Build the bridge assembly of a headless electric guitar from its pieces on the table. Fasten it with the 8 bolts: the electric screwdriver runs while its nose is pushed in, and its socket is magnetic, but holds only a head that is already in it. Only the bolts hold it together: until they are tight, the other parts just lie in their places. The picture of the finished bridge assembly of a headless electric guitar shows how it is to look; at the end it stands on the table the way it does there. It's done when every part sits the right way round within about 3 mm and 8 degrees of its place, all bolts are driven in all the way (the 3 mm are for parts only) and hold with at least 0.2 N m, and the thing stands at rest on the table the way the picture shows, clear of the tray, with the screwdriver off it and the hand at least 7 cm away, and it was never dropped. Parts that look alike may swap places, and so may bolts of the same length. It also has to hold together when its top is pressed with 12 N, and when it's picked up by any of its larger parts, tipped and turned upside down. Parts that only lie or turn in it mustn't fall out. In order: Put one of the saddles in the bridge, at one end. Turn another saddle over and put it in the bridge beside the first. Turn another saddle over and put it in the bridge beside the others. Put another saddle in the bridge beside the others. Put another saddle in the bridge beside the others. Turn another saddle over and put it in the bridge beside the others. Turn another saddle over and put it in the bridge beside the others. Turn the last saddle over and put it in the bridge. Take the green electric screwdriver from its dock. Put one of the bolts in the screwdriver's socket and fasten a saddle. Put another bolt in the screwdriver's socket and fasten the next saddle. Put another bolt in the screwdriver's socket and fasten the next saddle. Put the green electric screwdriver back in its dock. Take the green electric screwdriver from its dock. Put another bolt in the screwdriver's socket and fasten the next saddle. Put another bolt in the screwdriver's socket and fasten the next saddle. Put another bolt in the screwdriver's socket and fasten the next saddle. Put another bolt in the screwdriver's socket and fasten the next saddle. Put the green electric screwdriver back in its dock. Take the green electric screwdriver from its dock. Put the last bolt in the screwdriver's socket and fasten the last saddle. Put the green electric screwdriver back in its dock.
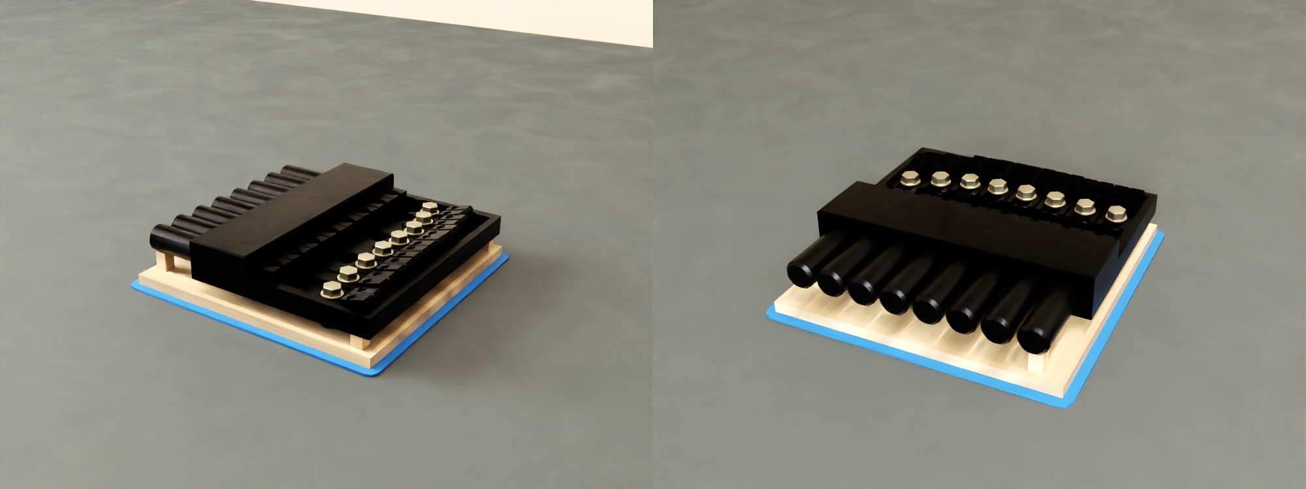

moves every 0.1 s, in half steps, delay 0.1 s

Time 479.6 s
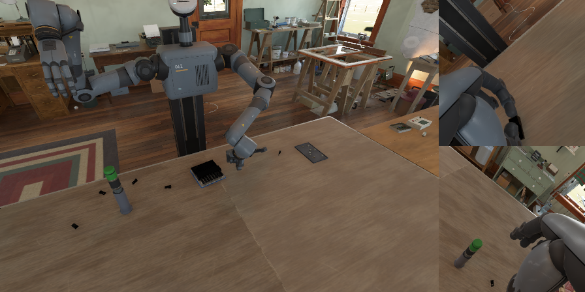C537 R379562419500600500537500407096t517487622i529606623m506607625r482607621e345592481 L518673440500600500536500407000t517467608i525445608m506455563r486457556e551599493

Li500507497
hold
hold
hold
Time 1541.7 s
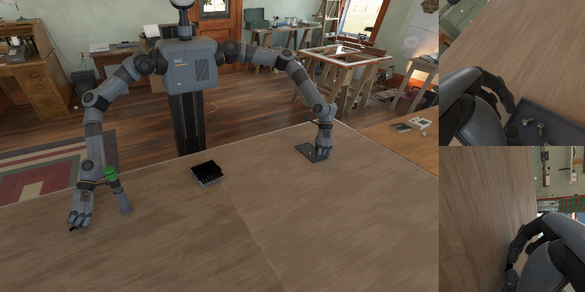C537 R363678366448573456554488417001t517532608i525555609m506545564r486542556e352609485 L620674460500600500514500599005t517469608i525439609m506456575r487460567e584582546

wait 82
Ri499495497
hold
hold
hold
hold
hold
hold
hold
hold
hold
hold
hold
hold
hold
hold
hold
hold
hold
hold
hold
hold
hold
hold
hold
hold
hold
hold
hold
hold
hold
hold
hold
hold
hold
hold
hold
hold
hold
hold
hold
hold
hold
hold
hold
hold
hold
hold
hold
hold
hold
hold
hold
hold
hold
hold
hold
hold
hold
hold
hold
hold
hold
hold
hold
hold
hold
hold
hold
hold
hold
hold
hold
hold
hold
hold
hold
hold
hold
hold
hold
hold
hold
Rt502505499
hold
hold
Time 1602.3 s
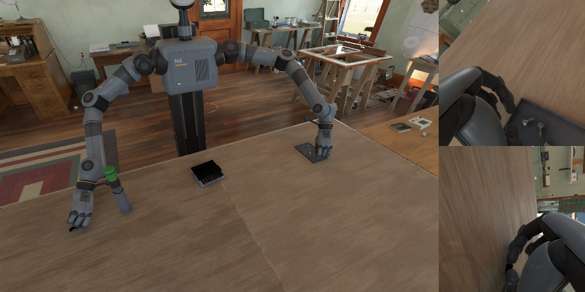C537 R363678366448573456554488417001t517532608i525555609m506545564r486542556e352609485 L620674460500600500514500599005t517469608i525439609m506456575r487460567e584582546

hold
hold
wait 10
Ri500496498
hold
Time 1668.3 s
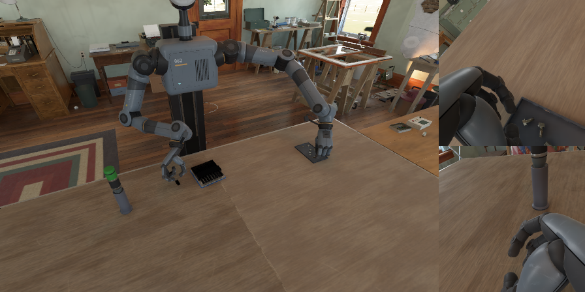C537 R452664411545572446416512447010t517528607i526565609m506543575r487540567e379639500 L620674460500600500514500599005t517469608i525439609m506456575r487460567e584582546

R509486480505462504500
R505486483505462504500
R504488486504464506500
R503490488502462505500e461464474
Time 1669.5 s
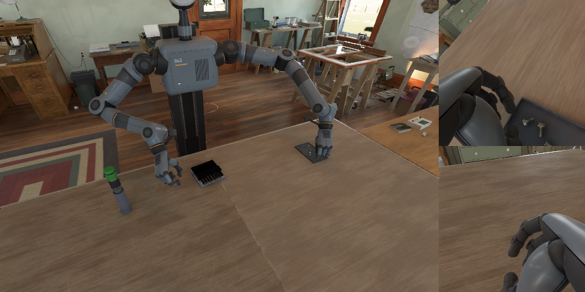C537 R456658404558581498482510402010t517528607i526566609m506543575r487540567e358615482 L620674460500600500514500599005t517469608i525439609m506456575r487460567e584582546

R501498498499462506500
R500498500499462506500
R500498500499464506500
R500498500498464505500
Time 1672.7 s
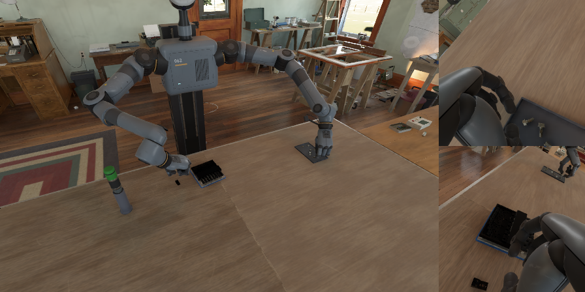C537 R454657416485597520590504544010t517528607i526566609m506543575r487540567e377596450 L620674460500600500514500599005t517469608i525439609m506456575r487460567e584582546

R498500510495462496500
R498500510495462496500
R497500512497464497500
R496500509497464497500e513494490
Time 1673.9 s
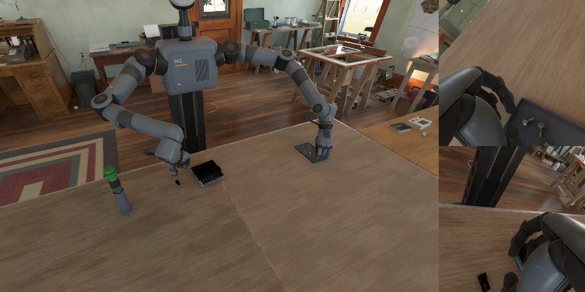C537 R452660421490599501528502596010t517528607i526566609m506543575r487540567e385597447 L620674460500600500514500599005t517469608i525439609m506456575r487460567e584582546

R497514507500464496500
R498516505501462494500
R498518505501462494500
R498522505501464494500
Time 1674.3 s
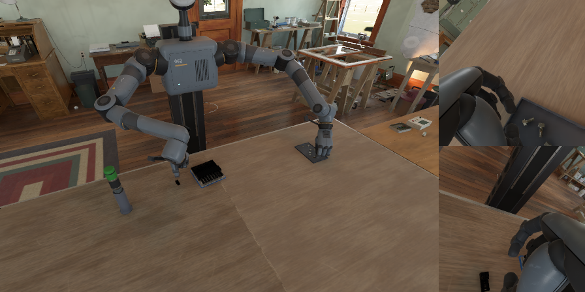C537 R451663423494600499501501600010t517528607i526566609m506543575r487540567e388599446 L620674460500600500514500599005t517469608i525439609m506456575r487460567e584582546

R499526506502464495500
R498530504502468495500
R498534504502474496500e516506498
R499528502501484498500
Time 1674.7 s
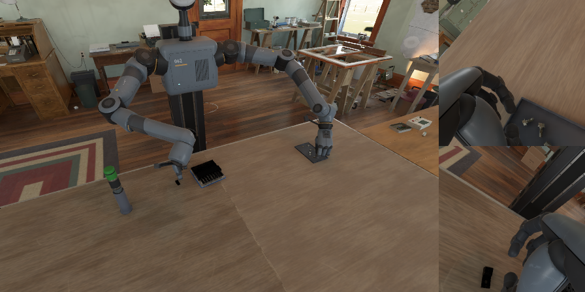C537 R451669423499600500475500597010t517528607i526566609m506543575r487540567e391601446 L620674460500600500514500599005t517469608i525439609m506456575r487460567e584582546

R500514500
hold
hold
hold
hold
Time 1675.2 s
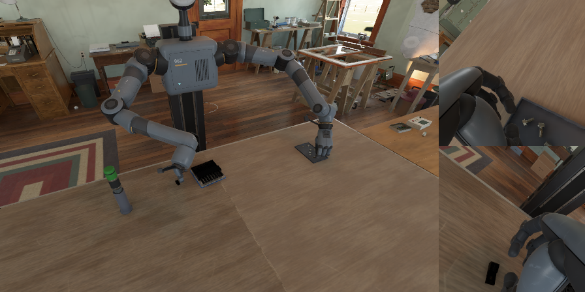C537 R451672424500600500468500595010t517528607i526566609m506543575r487540567e393602446 L620674460500600500514500599005t517469608i525439609m506456575r487460567e584582546

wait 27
Ri500499500
R497502501500498500500t500502500i500498499
R496506500500496500500t501504499i500496498m500500497r500500498
R494508499500494500500t501505498i500496498r500500497
R494508499500494500500t500504499m500500497r500500497
R492508499500494500500i500498500m500500497r500500497
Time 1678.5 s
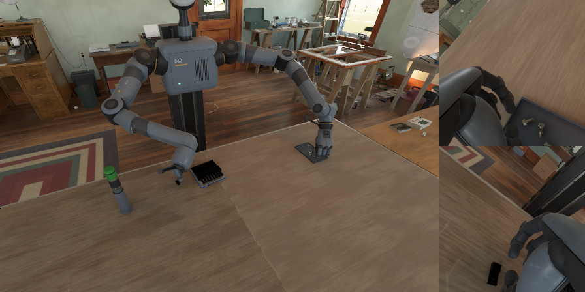C537 R450673424500600500466500594005t518531607i525562607m506544573r487541565e393602446 L620674460500600500514500599005t517469608i525439609m506456575r487460567e584582546

R492508499500494500500t499497502i500502502m500500503r500500503
R492508499500494500500i500503502
R492508499500494500500
R494508499500494500500t500498500
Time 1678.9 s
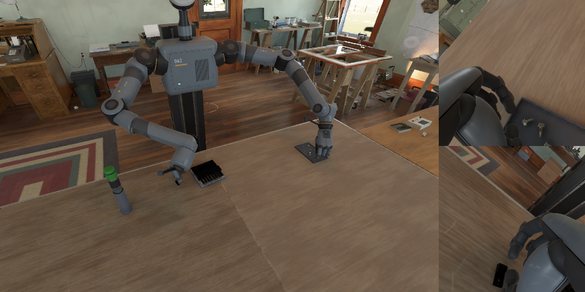C537 R448675423500600500462500592006t517531608i525562609m506543574r487540566e393602447 L620674460500600500514500599005t517469608i525439609m506456575r487460567e584582546

R498508499
R500508500
R500508500
R499506502
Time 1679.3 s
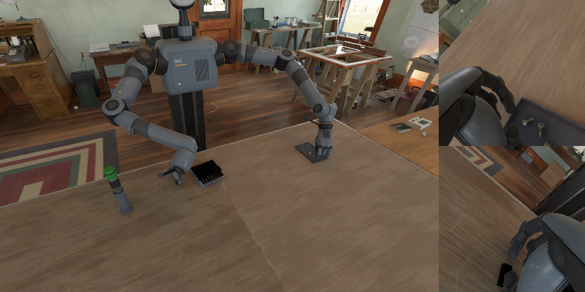C537 R448677423500600500459499591008t517529608i525564609m506543575r487541567e393603447 L620674460500600500514500599005t517469608i525439609m506456575r487460567e584582546

R500504500
R498504499
R498504499
hold
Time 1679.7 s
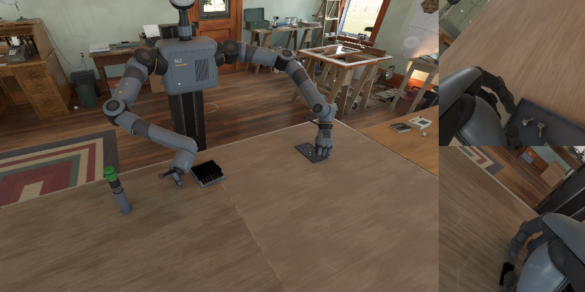C537 R448678423500600500459500591008t517529608i525564609m506544575r487541567e394603447 L620674460500600500514500599005t517469608i525439609m506456575r487460567e584582546

R500504500
R500504500
R500504500
R500500500
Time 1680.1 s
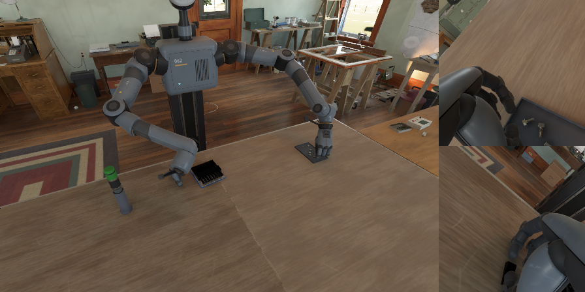C537 R448679423500600500459500591008t517529607i525564609m506544575r487541567e394603447 L620674460500600500514500599005t517469608i525439609m506456575r487460567e584582546

hold
hold
hold
hold
Rt500500501
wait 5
Ri500498500
Rt500504500i500495500
hold
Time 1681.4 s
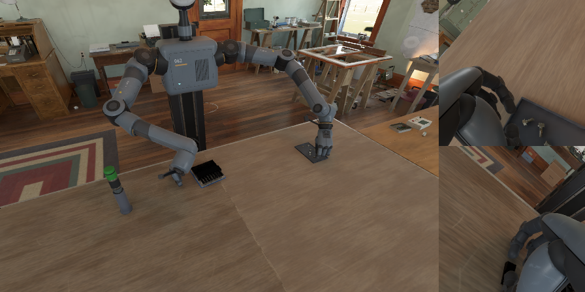C537 R448679423500600500459500591007t517529608i525563609m506544575r487541567e394603447 L620674460500600500514500599005t517469608i525439609m506456575r487460567e584582546

R500502500t500504500i500495500
Ri500495500
Rt500502500i500495500
Rt500502500i500499500
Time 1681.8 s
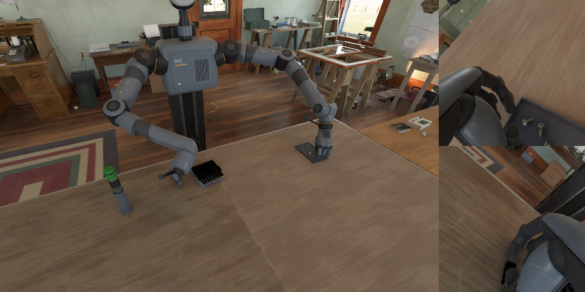C537 R448679423500600500459500591000t517534608i525556610m506544575r487541567e394604447 L620674460500600500514500599005t517469608i525439609m506456575r487460567e584582546

Rt500500499i500498498
Rt501502498i500496497m500500498r500500498
Rm500500497r500500497
Rt501503499i500495498
Rt501504499m500500497r500500497
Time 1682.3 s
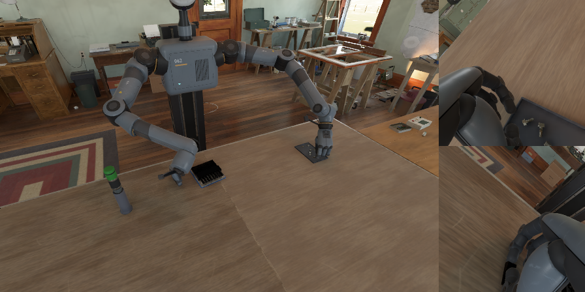C537 R448679423500600500459500591000t517533607i525556609m506544573r487541565e394604447 L620674460500600500514500599005t517469608i525439609m506456575r487460567e584582546

Rt501505499i500495498m500500497r500500497
Rt501506498i500494497m500500497
Ri500493497m500500497r500500497
Rt501507497m500500497
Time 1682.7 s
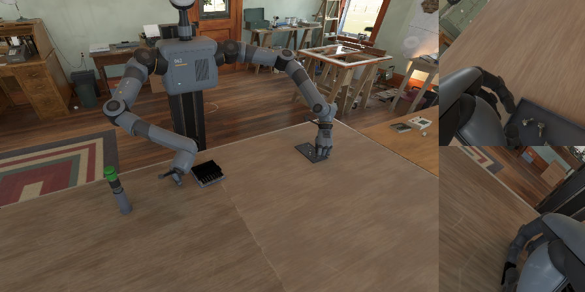C537 R448679423500600500459500591000t517534607i525556609m506544570r487541562e394604447 L619674460500600500514500599005t517469608i525439609m506456575r487460567e584582546

Rm500500497r500500497
R500502500m500500497r500501498
Ri500493496m500500497r500501498
R500500500m500501498
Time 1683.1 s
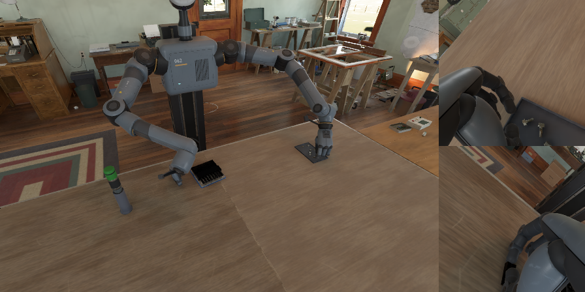C537 R447679423500600500459500591000t517534607i525556609m506544566r487541558e394603447 L620674460500600500514500599005t517469608i525439609m506456575r487460567e584582546

R500496500r500501499
R500490500m500501499r500501499
R499484502r500501499
R499478502e492478492
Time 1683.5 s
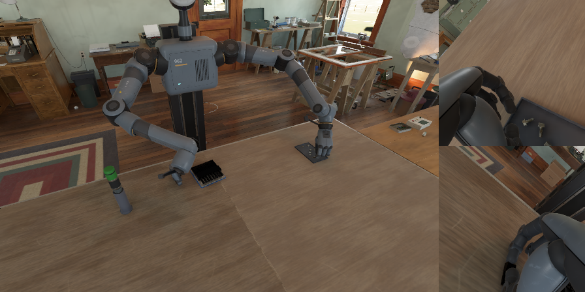C537 R448678423500600500459500591000t517534607i525556609m506545564r487542557e393603447 L620674460500600500514500599005t517469608i525439609m506456575r487460567e584582546

R499474502e492468488
R500472500
hold
R500494500
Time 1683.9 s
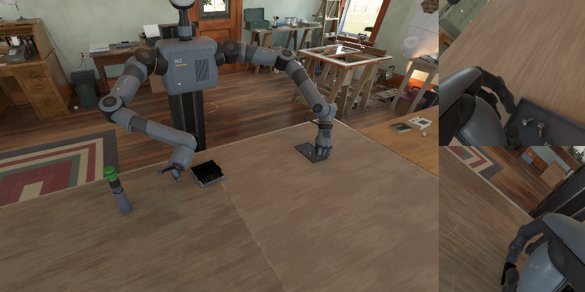C537 R447673423500600500459500591000t517534607i525555609m506545563r486543557e392598445 L620674460500600500514500599005t517469608i525439609m506456575r487460567e584582546

hold
hold
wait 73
R502494501
R507474505
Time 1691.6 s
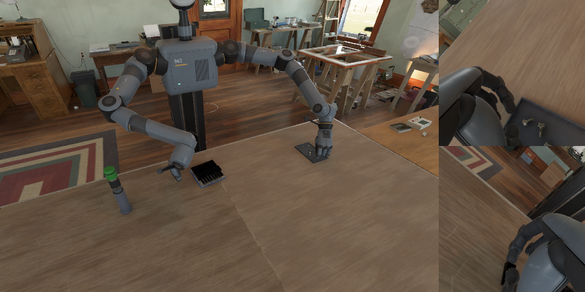C537 R447672423500600500459500591000t517534607i525555609m506545563r486543557e392598445 L620674460500600500514500599005t517469608i525439609m506456575r487460567e584582546

R518456513500502500500e499468488
R540448529500504500500e509462484
R562452543500506500500
R577472554500508500500
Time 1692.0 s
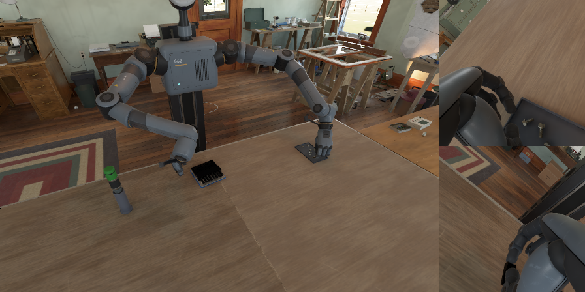C537 R452664426500600500460500592000t517534607i525555609m506545563r486543557e392593443 L619674460500600500514500599005t517469608i525439609m506456575r487460567e584582546

R582490558500508500500
R583500559502508501500
R583504561500506500500e555514498
R582510562501506498500
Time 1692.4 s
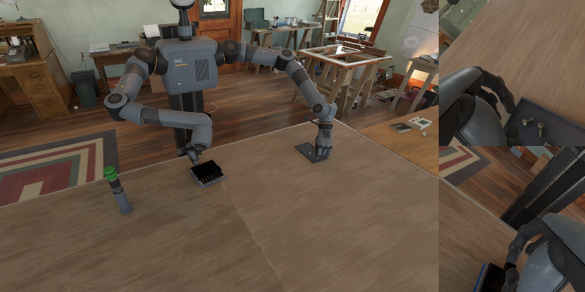C537 R469661438499600500466500594000t517534607i525555609m506545563r486543557e401595442 L620674460500600500514500599005t517469608i525439609m506456575r487460567e584582546

R575514557501506498500
R557524545500506500500i499493496
R537532530
R518534514501502498500
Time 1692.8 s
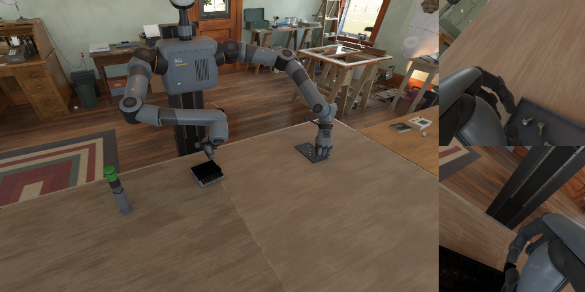C537 R485664450499600500470500595000t517534607i525555609m506545563r486543556e413599443 L620674460500600500514500599005t517469608i525439609m506456575r487460567e584582546

R505528502
R500522500
R497516501
hold
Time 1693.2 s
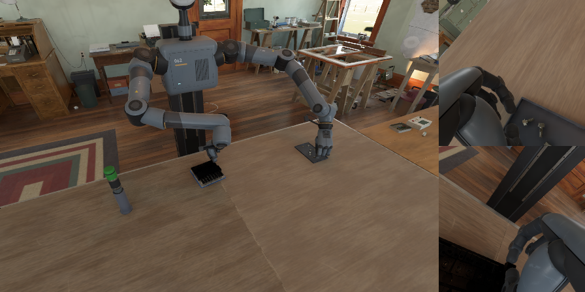C537 R487670452499600500471499596000t517534607i525555609m506545563r486543556e416603445 L620674460500600500514500599005t517469608i525439609m506456575r487460567e584582546

R500502500
hold
R500500500
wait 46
R500500500500498500500
R498500499500496500500
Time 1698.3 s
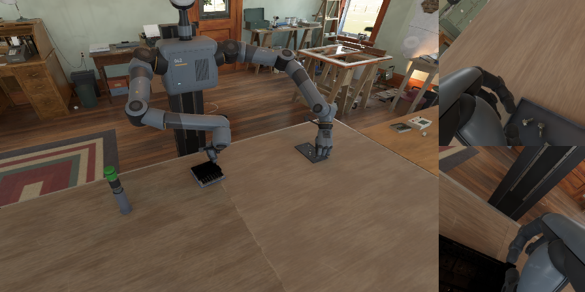C537 R487671452500600500470500596000t517534607i525555609m506545563r486543556e416603445 L620674460500600500514500599005t517469608i525439609m506456575r487460567e584582546

R499502497500496500500
hold
R500502500500498500500
R500502500
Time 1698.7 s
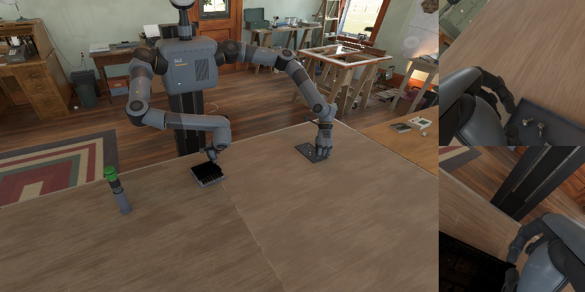C537 R487672451500600500468500595000t517534607i525555609m506545563r486543556e416603445 L620674460500600500514500599005t517469608i525439609m506456575r487460567e584582546

R498502499
R499502497
hold
hold
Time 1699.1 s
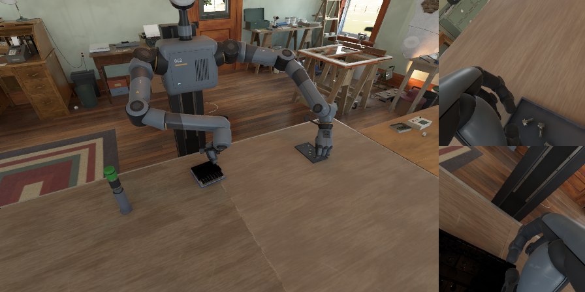C537 R487672451500600500468500595000t517534607i525555609m506545563r486543556e417603445 L620674460500600500514500599005t517469608i525439609m506456575r487460567e584582546

R499500502
hold
Rt502507497
hold
hold
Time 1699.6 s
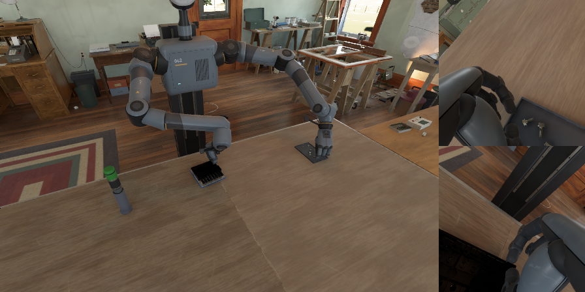C537 R487672451500600500468500595000t517534607i525555609m506545563r486543556e417603445 L620674460500600500514500599005t517469608i525439609m506456575r487460567e584582546

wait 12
R498500499
R498502499
R500504500
R500504500
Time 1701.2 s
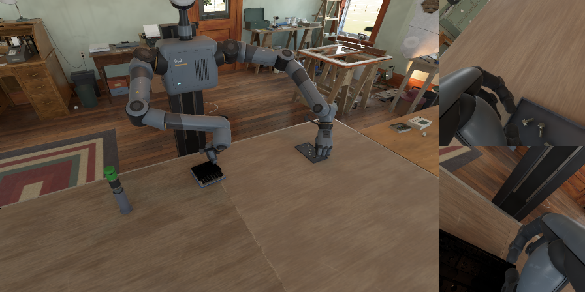C537 R487673451500600500468500595000t517533607i525555609m506545563r486543556e416603445 L620674460500600500514500599005t517469608i525439609m506456575r487460567e584582546

R500504500
hold
R499502502
R498502499
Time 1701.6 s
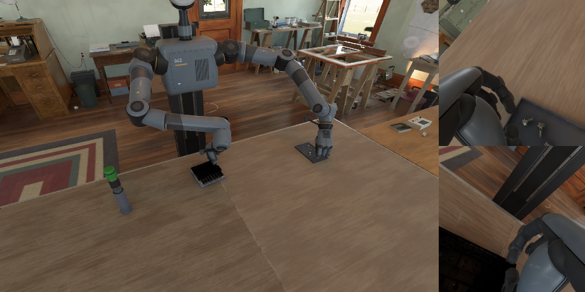C537 R487673451500600500468500595000t517534607i525555609m506545563r486543556e417604445 L620674460500600500514500599005t517469608i525439609m506456575r487460567e584582546

R498504499
hold
hold
hold
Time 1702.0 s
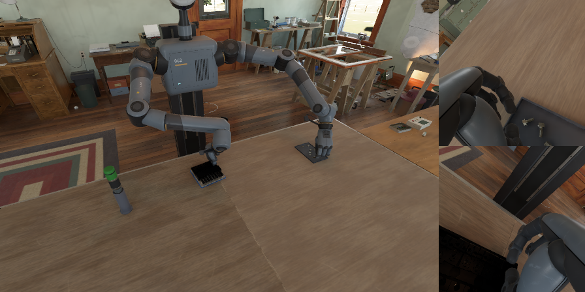C537 R487674451500600500468500595000t517534607i525555609m506545563r486543557e417604445 L620674460500600500514500599005t517469608i525439609m506456575r487460567e584582546

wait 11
R500502500
hold
hold
R499502502t501508497
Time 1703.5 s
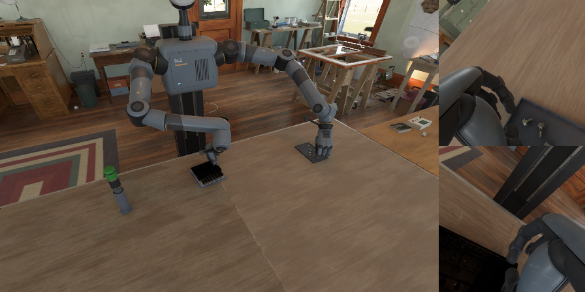C537 R487674451500600500468500595000t517534607i525555609m506545563r486543556e417604445 L620674460500600500514500599005t517469608i525439609m506456575r487460567e584582546

hold
R501504503
hold
R502502501
hold
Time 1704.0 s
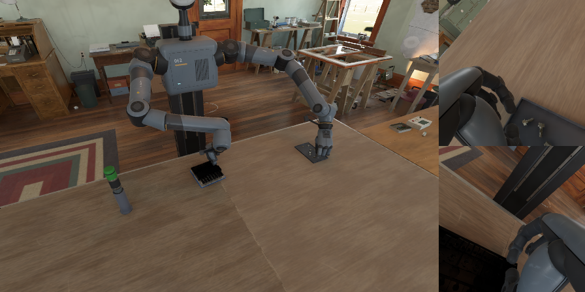C537 R487674451500600500468500595000t517534608i525555609m506545563r486543556e417604445 L619674460500600500514500599005t517469608i525439609m506456575r487460567e584582546

Rt501505498i500496498
R500502500t500501500i500499500
Rt500499500i500501500
Rt500498500i500502500
Rt500497500i500503500
Rt500497500i500504500
R499500502t500497500
Ri500503501
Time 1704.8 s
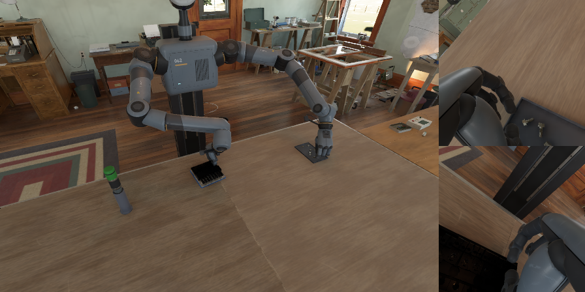C537 R487674451500600500468500595003t517531608i525557608m506545563r486543556e417604446 L620674460500600500514500599005t517469608i525439609m506456575r487460567e584582546

R500498500t500499500
R500490500t500502500i500502501m500500501
R502480501t500498500i501507500m500499504r500499503
R509468504m500499507r500498506
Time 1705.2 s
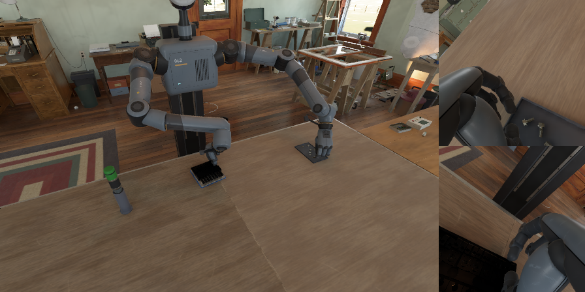C537 R487674452500600500468500595006t517530608i525560609m506545563r486543556e417604445 L620674460500600500514500599005t517469608i525439609m506456575r487460567e584582546

R514468504i500504500m500499507r500497507
R509482504m500500506r500499506
R504494502m500500505r500500504
Rr500500503
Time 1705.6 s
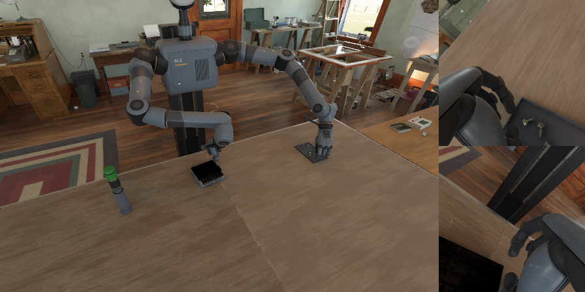C537 R489668452500600500468500595010t517528607i526565609m506544571r487540564e417602445 L620674460500600500514500599005t517469608i525439609m506456575r487460567e584582546

hold
Rr500500501
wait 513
Rt500499500i500501500
R500482500t500493501i500507500
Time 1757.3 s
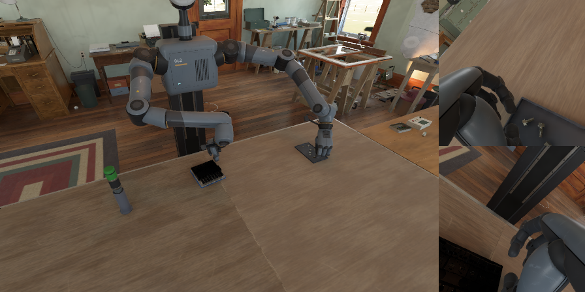C537 R489668452500600500468500595011t517527608i526565609m506544575r487540567e417602445 L620674460500600500514500599005t517469608i525439609m506456575r487460567e584582546

R498456499t500489501i501512500
R495428498500504500500t500485506i501516507
R490406493500506500500t500484512i501517514
R485396489500508500500t500488512i500510512e473454482
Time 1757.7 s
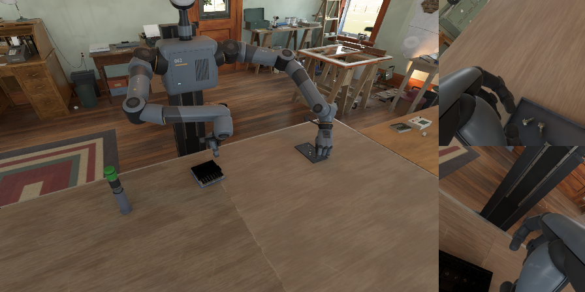C537 R488657452500600500470500595031t517515612i527580614m506544575r487540567e415599443 L620674460500600500514500599005t517469608i525439609m506456575r487460567e584582546

R482396486500512500500t500493508
R479396482501516503500i500501502
R474398480502518501500
R467400476502522501500t500499501
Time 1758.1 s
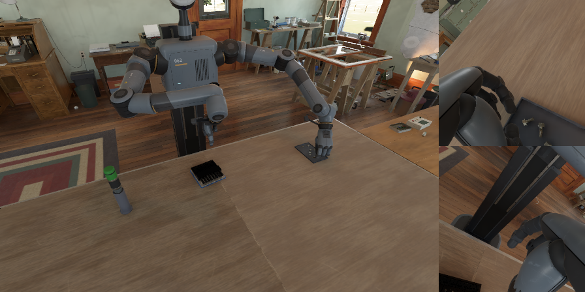C537 R484634449500600500479500598044t517505622i527588623m506544575r487540567e409590440 L620674460499600500514500599005t517469608i525439609m506456575r487460567e584582546

R462404472502526501500e452452494
R456410465502530501500
R451414458500534500500
R445438456500536500500
